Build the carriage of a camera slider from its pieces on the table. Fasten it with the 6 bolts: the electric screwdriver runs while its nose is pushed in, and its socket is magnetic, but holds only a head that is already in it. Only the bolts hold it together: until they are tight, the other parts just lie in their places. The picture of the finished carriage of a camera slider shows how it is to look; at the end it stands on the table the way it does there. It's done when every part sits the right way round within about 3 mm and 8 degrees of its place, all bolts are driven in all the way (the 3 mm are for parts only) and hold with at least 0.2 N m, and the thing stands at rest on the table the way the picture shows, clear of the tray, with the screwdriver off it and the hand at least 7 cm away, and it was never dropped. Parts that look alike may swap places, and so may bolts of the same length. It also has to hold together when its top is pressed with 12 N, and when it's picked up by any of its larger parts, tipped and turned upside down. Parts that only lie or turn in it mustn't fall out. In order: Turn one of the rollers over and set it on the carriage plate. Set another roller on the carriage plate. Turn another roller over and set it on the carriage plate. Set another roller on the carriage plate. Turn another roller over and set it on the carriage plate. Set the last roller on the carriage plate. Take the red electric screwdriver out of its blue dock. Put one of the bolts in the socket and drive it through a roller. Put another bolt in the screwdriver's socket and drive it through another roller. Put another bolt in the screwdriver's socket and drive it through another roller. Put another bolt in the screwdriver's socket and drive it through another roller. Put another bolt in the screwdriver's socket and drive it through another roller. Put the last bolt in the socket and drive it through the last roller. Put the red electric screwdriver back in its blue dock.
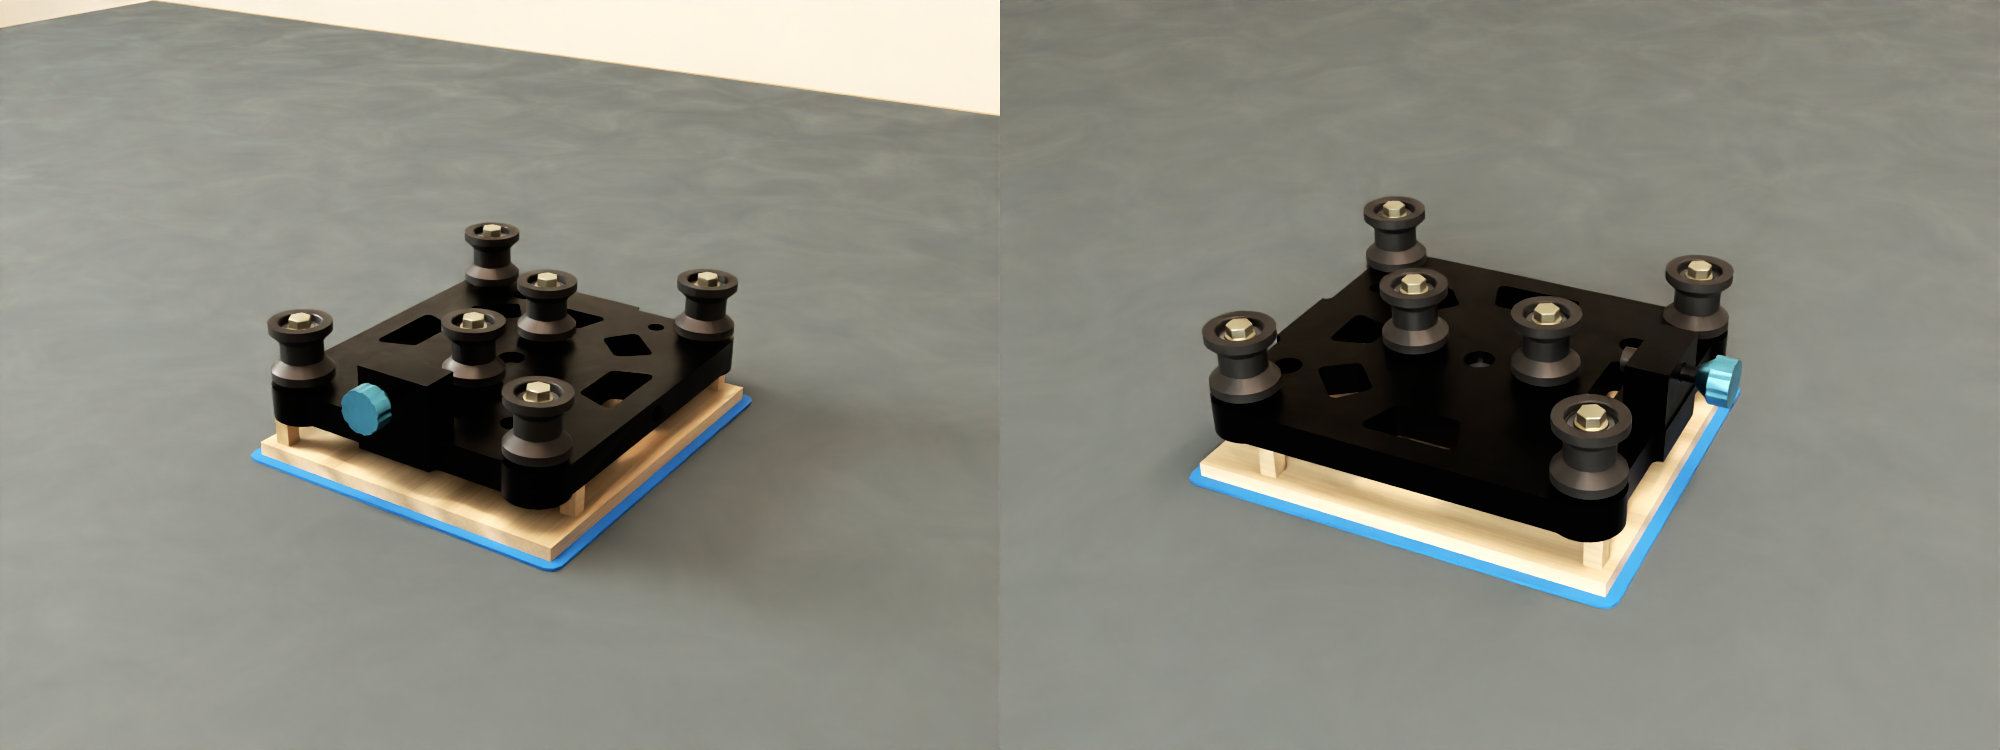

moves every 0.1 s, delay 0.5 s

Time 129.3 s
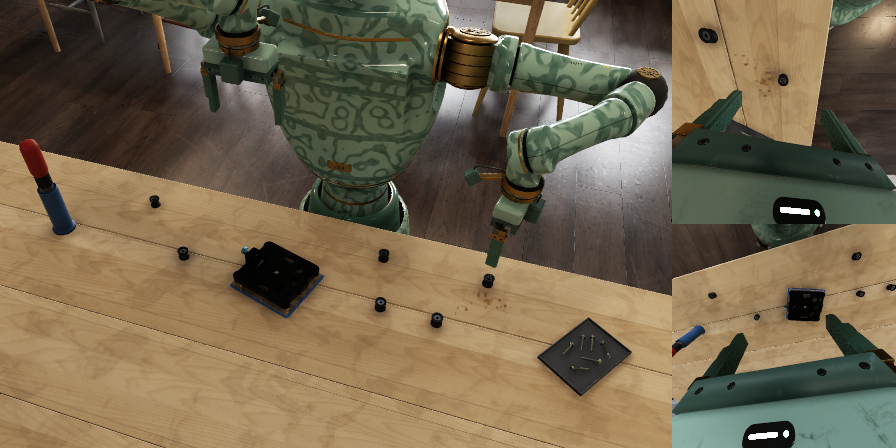C545 R463649460501600502596500471110e403603497 L584703435501600500552500585110e640645478

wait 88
L500502501500500500488
L500508501
L500515501500500500475
L501524500
L501530501499501499477
L501531501
L500528502500500500492
L500520501
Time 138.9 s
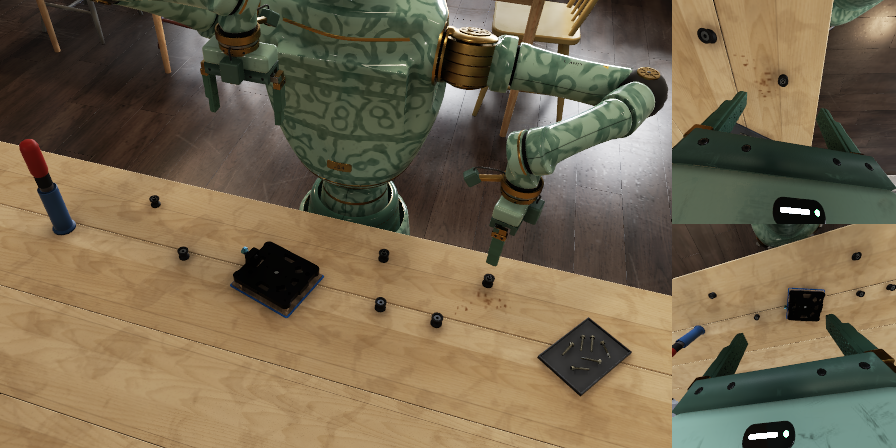C545 R463649460501600502596500471110e403603497 L584705435501600500552499585098e640645479

L500512500
hold
hold
hold
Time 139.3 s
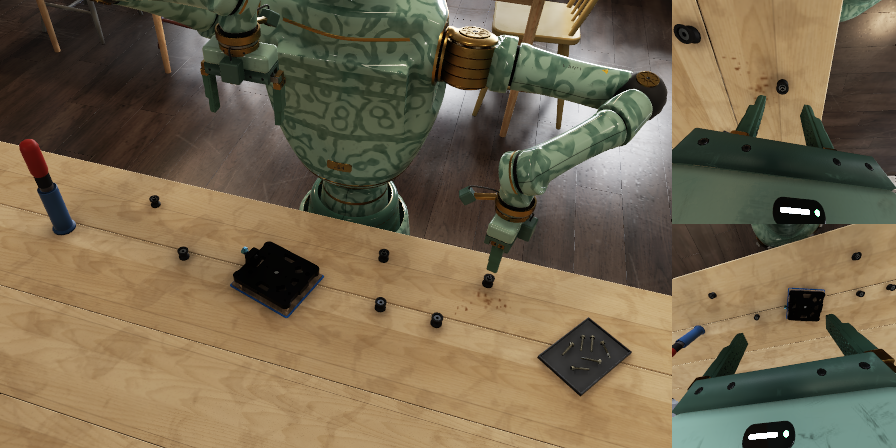C545 R463649460501600502596500471110e403603497 L584716435502600499553499585050e640646477

hold
hold
hold
hold
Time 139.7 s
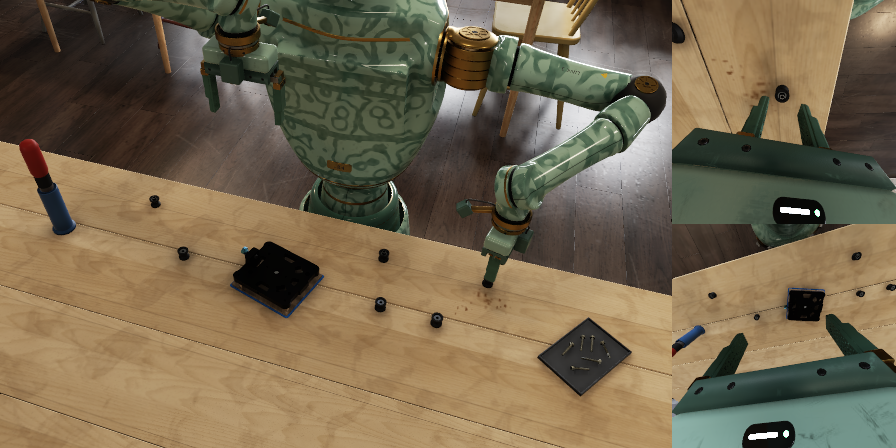C545 R463649460501600502596500471110e403603497 L584723435502600500553499585041e639647476

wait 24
L499502500500500500492
L497509500
L495515500
L496516501
L499513501
L500507501
hold
